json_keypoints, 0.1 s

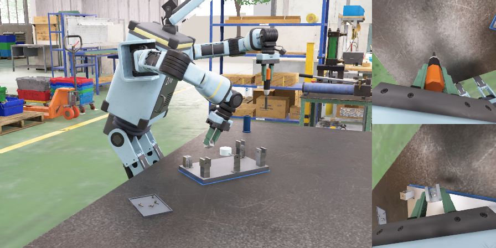R 372 -331 92, -40 -17 -90, 43 83 -35, 31. L 562 119 316, 1 -1 -100, -69 -73 0, 30. Base. Camera 733 -1974 558, -26 94 -22, 96 27 0
{"right": {"points": [420.2, -310.5, 199.8, 361.1, -352.1, 100.7, 383.1, -310.1, 82.9]}, "left": {"points": [561.2, 120.0, 436.2, 544.8, 101.1, 316.2, 579.0, 137.2, 316.2]}, "base": [0.0, 0.0, 0.000]}

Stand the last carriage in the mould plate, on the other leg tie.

{"right": {"points": [411.1, -377.7, 203.0, 345.6, -382.6, 102.1, 355.7, -366.2, 96.7]}, "left": {"points": [560.9, 119.9, 437.1, 554.7, 111.9, 317.1, 568.4, 126.4, 317.1]}}
